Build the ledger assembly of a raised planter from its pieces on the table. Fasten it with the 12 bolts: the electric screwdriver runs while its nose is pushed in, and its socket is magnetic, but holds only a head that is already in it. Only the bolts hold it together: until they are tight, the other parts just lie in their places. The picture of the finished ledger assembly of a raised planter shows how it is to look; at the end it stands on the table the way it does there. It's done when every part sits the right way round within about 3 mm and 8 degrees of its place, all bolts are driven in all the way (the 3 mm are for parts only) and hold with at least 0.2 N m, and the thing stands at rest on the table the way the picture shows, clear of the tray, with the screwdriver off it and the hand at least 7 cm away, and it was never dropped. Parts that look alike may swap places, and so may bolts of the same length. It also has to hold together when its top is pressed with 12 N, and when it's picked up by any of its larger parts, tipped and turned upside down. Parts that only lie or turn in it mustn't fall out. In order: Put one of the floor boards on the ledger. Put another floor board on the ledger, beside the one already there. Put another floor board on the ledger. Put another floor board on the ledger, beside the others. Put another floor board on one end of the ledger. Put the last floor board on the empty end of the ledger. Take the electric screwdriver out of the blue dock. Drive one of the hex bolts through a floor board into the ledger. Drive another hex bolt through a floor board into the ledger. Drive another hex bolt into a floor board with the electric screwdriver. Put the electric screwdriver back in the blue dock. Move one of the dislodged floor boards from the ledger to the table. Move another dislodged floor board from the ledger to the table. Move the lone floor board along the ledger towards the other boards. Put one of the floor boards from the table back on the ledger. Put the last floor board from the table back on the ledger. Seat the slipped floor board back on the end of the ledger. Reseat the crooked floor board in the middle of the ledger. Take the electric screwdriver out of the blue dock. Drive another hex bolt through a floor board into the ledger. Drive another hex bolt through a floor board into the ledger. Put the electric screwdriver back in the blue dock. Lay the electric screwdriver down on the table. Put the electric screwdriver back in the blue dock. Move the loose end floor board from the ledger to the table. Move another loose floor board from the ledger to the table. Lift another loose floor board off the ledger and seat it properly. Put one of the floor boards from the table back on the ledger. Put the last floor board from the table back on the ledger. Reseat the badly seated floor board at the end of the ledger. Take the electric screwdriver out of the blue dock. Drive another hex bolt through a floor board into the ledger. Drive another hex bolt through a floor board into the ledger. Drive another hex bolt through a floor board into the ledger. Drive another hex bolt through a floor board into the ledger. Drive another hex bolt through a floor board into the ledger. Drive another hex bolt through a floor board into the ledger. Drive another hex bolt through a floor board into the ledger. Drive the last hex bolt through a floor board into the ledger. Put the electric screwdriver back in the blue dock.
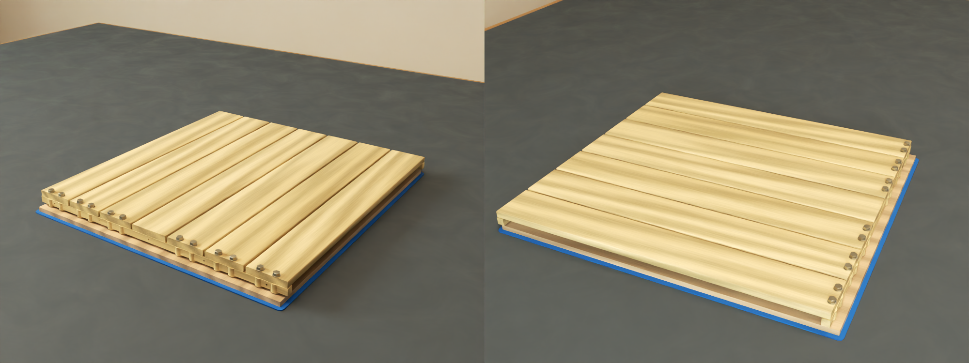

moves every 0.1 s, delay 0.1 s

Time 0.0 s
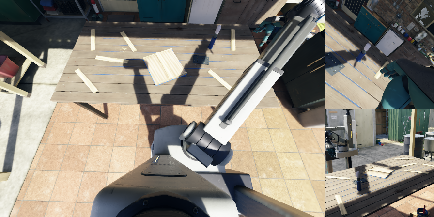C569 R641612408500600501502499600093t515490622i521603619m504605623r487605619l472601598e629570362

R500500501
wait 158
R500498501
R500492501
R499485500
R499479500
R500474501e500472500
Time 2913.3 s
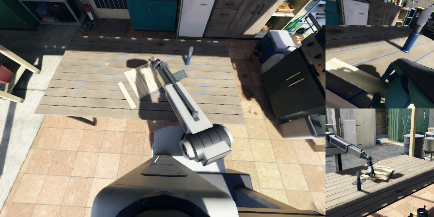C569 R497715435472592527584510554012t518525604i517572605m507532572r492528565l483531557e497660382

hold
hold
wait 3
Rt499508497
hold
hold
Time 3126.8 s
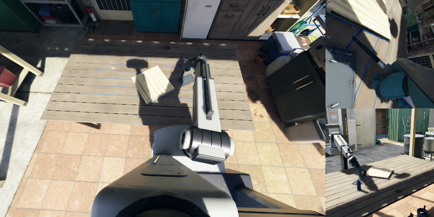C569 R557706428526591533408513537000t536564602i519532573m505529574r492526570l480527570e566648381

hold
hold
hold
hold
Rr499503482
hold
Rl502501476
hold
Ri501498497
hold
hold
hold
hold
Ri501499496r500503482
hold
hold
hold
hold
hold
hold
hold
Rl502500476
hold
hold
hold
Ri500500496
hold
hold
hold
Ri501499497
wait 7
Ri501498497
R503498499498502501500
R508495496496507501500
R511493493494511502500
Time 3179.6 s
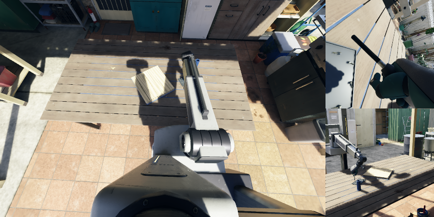C569 R560704388476589461594511468000t536564602i519532573m505529574r492526569l480527570e545649389

R513488493490485499500
R513488493489485498500
R512489494489485498500
R512489496489485498500
R512489497489486498500
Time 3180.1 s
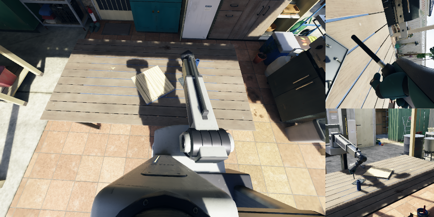C569 R568697383494578437600504496000t536564602i519532573m505529574r492526569l481527570e543648389

R512489498488486498500
R511490499488486499500
R510489501488486499500
R510488501488486498500
R510489502487486498500
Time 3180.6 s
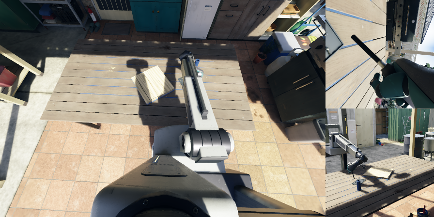C569 R574691383513563423598504519000t536564602i519532573m505529574r492526569l481527570e541649390

R509491504487487498500
R508492506487487498500
R507493506487487498500
R506494507487487498500
R506496509487487498500l502501477
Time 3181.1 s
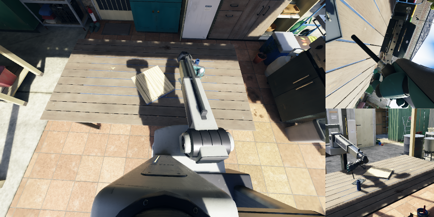C569 R578686385534541416591508541000t536564602i519532573m505529574r492526569l481527570e538653391

R505497510487488498500
R504498510487488497500
R503501512486488497500
R503504512486489498500i501498498
R502509511488490498500
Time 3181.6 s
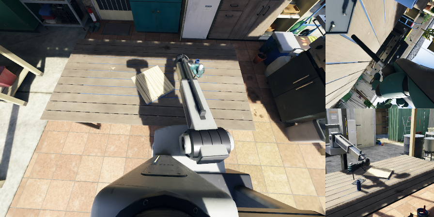C569 R581685391554517418581517557000t536564602i519532574m505529574r492526569l481527570e534661393

R501512509491492498500
R501509506495496499500i500500499
R501504502
R501500500501499501500
hold
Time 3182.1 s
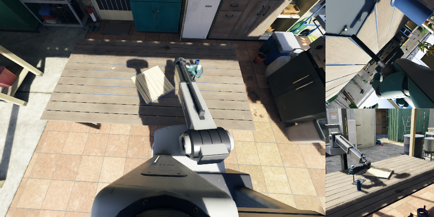C569 R582689394561508421576521561000t536564602i519532574m505529574r492526569l481527570e533666393

R500500500501500501500
R500500501
hold
Rl501500477
hold
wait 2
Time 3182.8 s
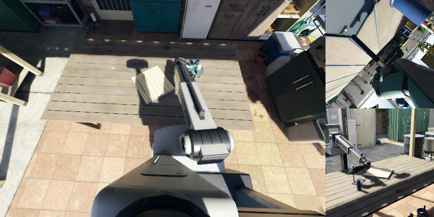C569 R581689394561509421576521561000t536564602i519532574m505529574r492526569l481527570e533666394

hold
hold
hold
hold
hold
Rl502501477
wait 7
R499502501
R498505502
R498506502
R499505500
R500504499l501501478
R500504500
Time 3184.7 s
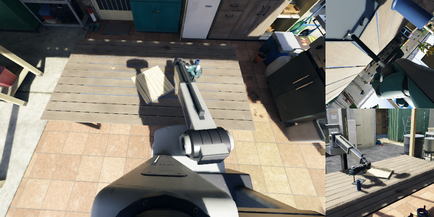C569 R580691394561509421576521561000t536564602i519532574m505529574r492526569l481527570e532669394

R499503501
R498501501
R497499501
R497498501r499502483
R496499500
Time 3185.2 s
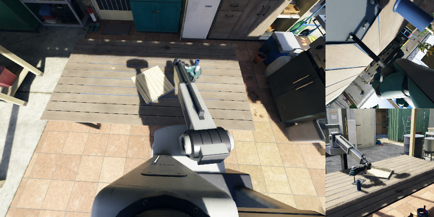C569 R579692394561509421576521561000t536564602i519532574m505529574r492526569l481527570e530669394

R496500499
R497499499
R497498499l502501478
R499498500
R501497501
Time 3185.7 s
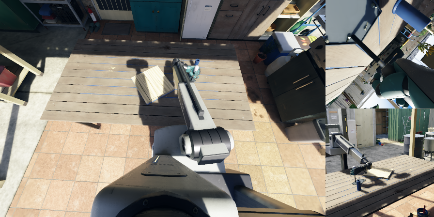C569 R577692394561509421576521561000t536564602i519532574m505529574r491526569l481527570e529669394

R502494501
R501492501
R501494501
hold
hold
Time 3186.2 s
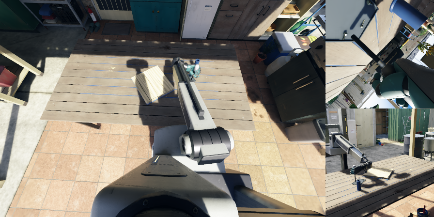C569 R577689394561509421576521561000t536564602i519532574m505529574r491526569l481527570e529667394

hold
hold
hold
Rr500503483
hold
hold
Rl501500478
hold
hold
hold
hold
hold
Rl502501478
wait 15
Rl501500478
hold
Rr499502482
hold
hold
hold
hold
Rl502501478
hold
hold
R502497502499498501500
R505492507495494502500
R506489512492490503500
R506490515490487504500
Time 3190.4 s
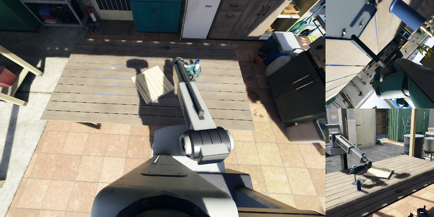C569 R579687397565506424572525564000t536564602i519532574m505529574r491526569l481527570e529664394

R506492516490485504500r500503483
R505495516490485504500
R505497517489485504500
R504498518489485504500
R503499518489485504500
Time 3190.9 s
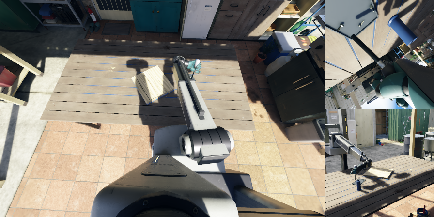C569 R582684406583497444552544574000t536564602i519532574m505529574r492526569l481527570e529661392

R501501518489485504500
R500502517489485504500
R499503517490485504500
R498504517490485504500
R497504516489485505500
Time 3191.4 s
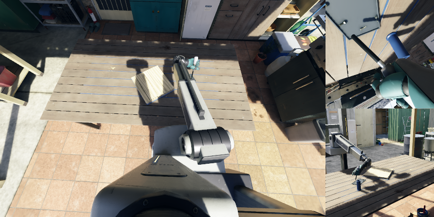C569 R582685418596493472526564573000t536564602i519532574m505529574r492526569l481527570e530660390

R495505515489485505500
R494506514489485504500l501501478
R494507514489485504500
R493508514489486505500
R493510513489485505500
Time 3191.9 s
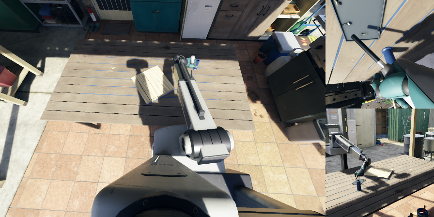C569 R579688426600496498505578563000t536564602i519532574m505529574r492526569l481527570e530658389

R493510512489485505500r499502483
R492510511489486505500
R490511510489486505500
R489512509489485504500
R489512509489485504500
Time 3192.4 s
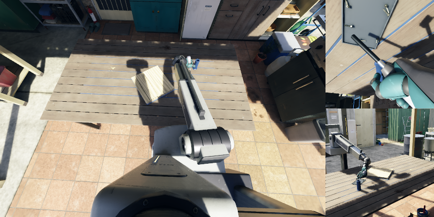C569 R573695433597505525484589543000t536564602i519532574m505529574r491526569l480527570e531658388

R489513508489485505500
R488513507488485505500
R487513506488486505500
R486513505489486505500
R486514503489486505500
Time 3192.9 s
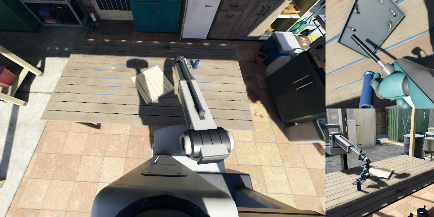C569 R565703438584521549469594514000t536564602i519532574m505529574r491526569l480527570e532658389

R487516502489486504500
R488516501489487504500
R491515500491489504500
R495511500495493503500r500503483
R498505501498497502500
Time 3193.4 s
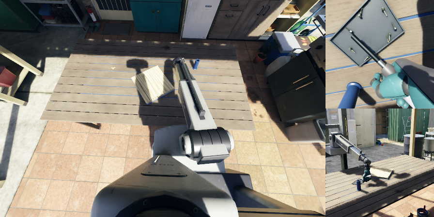C569 R558711439572533561464593493000t536564602i519532574m505529574r491526569l480527570e533660389

Rl502501478
R501499500499500501500
hold
hold
hold
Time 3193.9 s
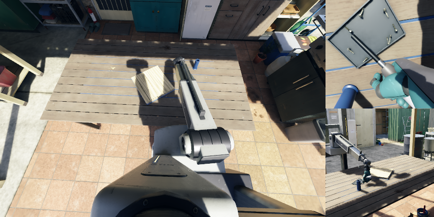C569 R558712439571534562463592491000t536564602i519532574m505529574r492526569l481527570e533660390

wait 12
Rl501501479
hold
hold
hold
hold
hold
hold
hold
hold
hold
hold
Rr500502482l501501478
hold
hold
Rl502501478
hold
hold
hold
hold
hold
hold
hold
hold
hold
R500501499
R500503498
R501504498499500501500
R501504498l501500478
hold
R501501499
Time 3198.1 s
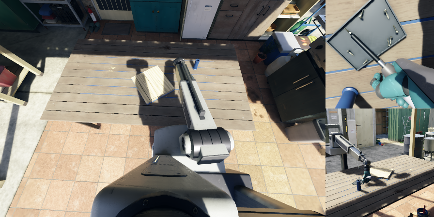C569 R558714438570535562462592490000t536564602i519532574m505529574r492526569l481527570e533661389

R501501500
R500502500
Rr499502483
R501501499
R501501500
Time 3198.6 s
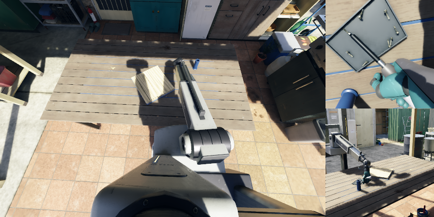C569 R558715438570535562462592490000t536564602i519532574m505529574r492526569l480527570e533662389

R501501500l502501478
R501501501
R501502501
R500499500
hold
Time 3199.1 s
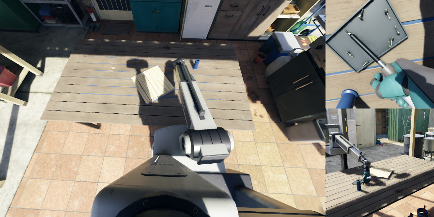C569 R558715438571535561463592490000t536564602i519532574m505529574r491526569l481527570e533663389

hold
Rr500503483
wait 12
Rl501500478
hold
hold
hold
hold
hold
hold
hold
hold
R501499500l502501478
R502499499500499501500
R502500498
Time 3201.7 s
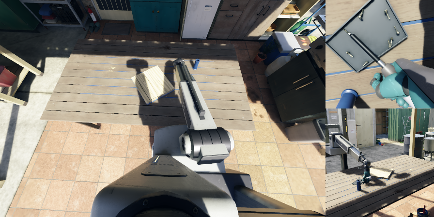C569 R558715437570535562462592490000t536564602i519532574m505529574r492526569l481527570e533662389

R502501498500500500500
hold
hold
hold
hold
hold
hold
hold
hold
hold
Rl501500478
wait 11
Rr499502482l502501477
hold
R501498500
hold
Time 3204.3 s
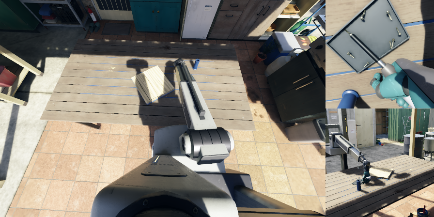C569 R559715437570535562463592491000t536564602i519532574m505529574r491526569l481527570e534662388

R501498499
R502499499
R502500499
R502500499
R501500499
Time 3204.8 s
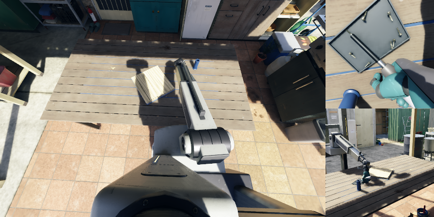C569 R559715436570535562463592491000t536564602i519532574m505529574r491526569l481527570e534662387

R501501499r500503483
R501502499
R502502499
R501501499
Rl501500478
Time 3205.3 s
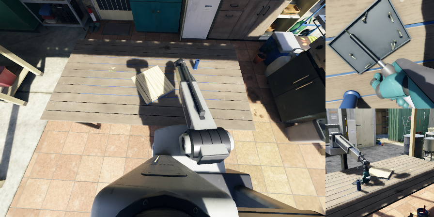C569 R560715436570535562463592490000t536564602i519532574m505529574r492526569l481527570e534663387

R501500500
hold
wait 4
Rl502501477
hold
hold
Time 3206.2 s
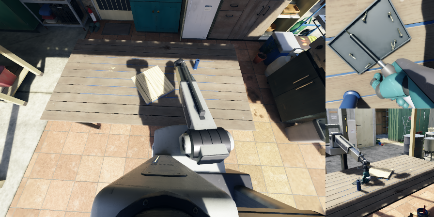C569 R559715436570535562463592490000t536564602i519532574m505529574r492526569l481527570e534663388

hold
hold
hold
hold
hold
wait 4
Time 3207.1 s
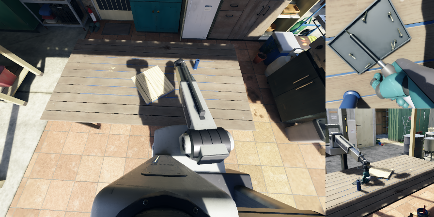C569 R559715436570535562463592490000t536564602i519532574m505529574r492526569l481527570e534663388

hold
hold
hold
hold
hold
hold
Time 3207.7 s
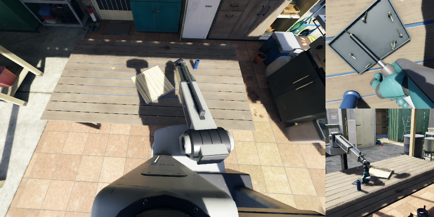C569 R559715436570535562463592490000t536564602i519532574m505529574r492526569l481527570e534663388

hold
hold
hold
hold
hold
Rl501500478
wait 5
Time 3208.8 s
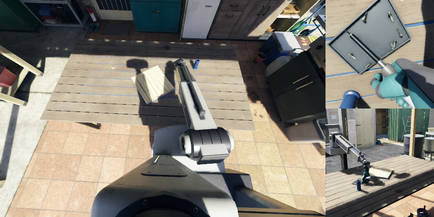C569 R559715436570535562463592490000t536564602i519532574m505529574r492526569l480527570e534663388

hold
Rl502501477
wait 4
R504500500501502500500
R506500501501504500500
R509500501500506501500
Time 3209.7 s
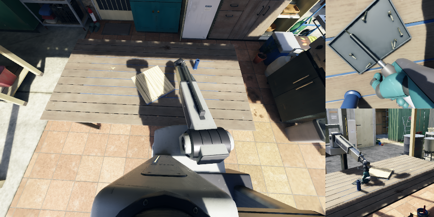C569 R561715436572534560463592492000t536564602i519532574m505529574r492526569l481527570e534663389

R510500502500508501500
R511500503500508501500
R510500503500508500500
R510499502500508500500
R509499502501507500500
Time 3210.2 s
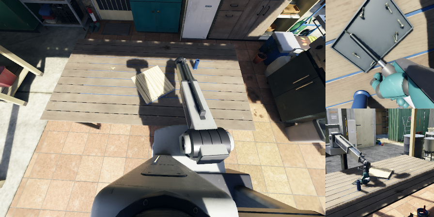C569 R566715437581535548462592497000t536564602i519532574m505529574r492526569l481527570e536663394

R507498500503506496500
R504496499504505492500
R502496498504504491500
R502496498505504491500
R502495498505504490500
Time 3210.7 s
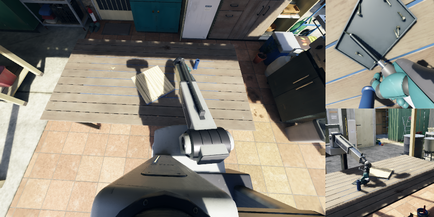C569 R569713437589521541474596507000t536564602i519532574m505529574r492526569l481527570e532666394

R502495498504504490500
R501496498504504490500
R501496499504504491500l501500478
R501497499503502495500
hold
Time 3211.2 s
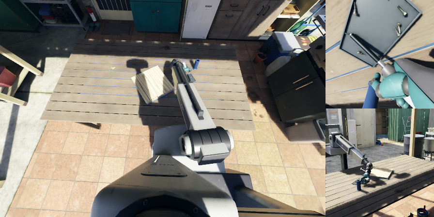C569 R569710436593503536491598515000t536564602i519532574m505529574r492526569l481527570e527671394

R501500500
hold
hold
hold
hold
hold
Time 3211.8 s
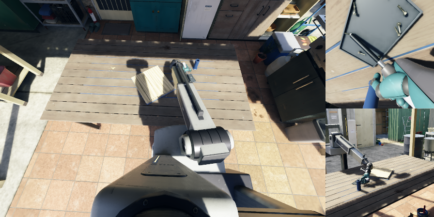C569 R569711436593504536490598515000t536564602i519532574m505529574r492526569l481527570e527671394

hold
Rl502501477
hold
hold
hold
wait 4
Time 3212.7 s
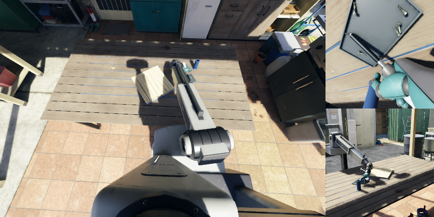C569 R569711436593504536490598515000t536564602i519532574m505529574r492526569l481527570e527671394

hold
hold
hold
Rr499502483l501500478
hold
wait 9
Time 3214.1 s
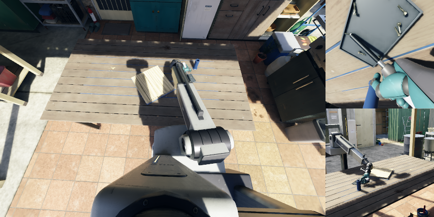C569 R569711436593503536490598515000t536564602i519532574m505529574r491526569l480527570e527671394

hold
hold
hold
Rl502501477
Rr500503483
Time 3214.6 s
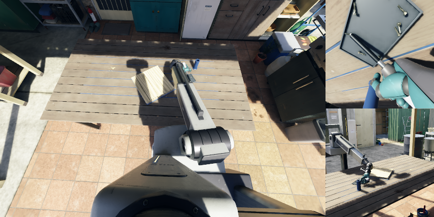C569 R569711436593503536490598515000t536564602i519532574m505529574r491526569l481527570e527671394

hold
hold
hold
hold
hold
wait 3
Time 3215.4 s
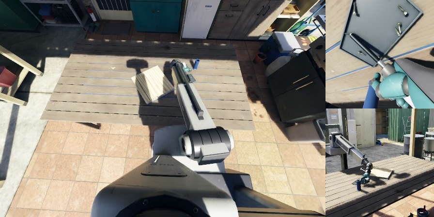C569 R569711436593503536490598515000t536564602i519532574m505529574r492526569l481527570e527671394

Rl501500478
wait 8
Rr499502483
hold
hold
hold
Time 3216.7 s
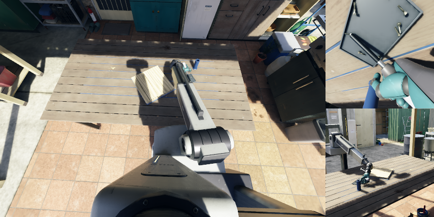C569 R569711436593503536490598515000t536564602i519532574m505529574r492526569l481527570e527671394

hold
Rl502501477
hold
hold
Rr499503484
hold
hold
hold
Rr500503484
hold
hold
Rl501500478
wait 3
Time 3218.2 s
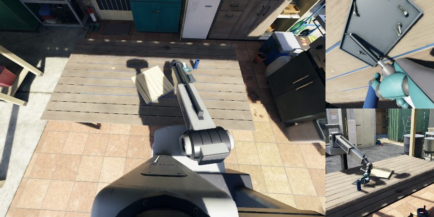C569 R569711436593503536490598515000t536564602i519532574m505529574r492526569l481527570e527671394

hold
hold
hold
hold
hold
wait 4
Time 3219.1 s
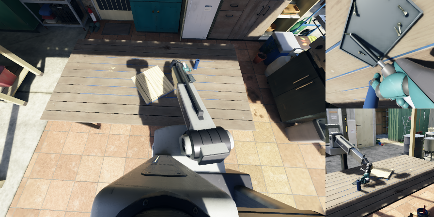C569 R569711436593503536490598515000t536564602i519532574m505529574r492526569l481527570e527671394

R500499501l502501477
R499497502r499502483
R499494503
R499492501499499502500
R499494499497497506500
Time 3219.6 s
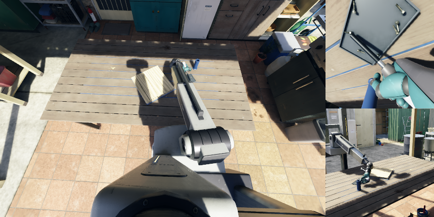C569 R569709436593504536490598515000t536564602i519532574m505529574r492526569l481527570e527669395

R498497497496496510500
R498501496495495512500
R498504496494495513500l501500477
R497507496494495513500
R497507497496495511500
